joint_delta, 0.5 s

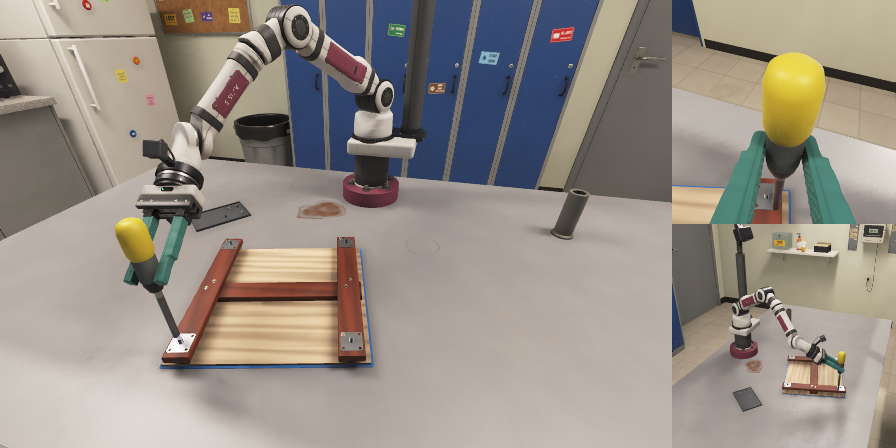R joints 29 54 78 84 44 47, 634 -182 161, 85 22 -48, 25 -97 -1, 29. Camera 867 158 434, -81 -26 -52, -29 96 -2

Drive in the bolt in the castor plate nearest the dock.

R561406611444560461471
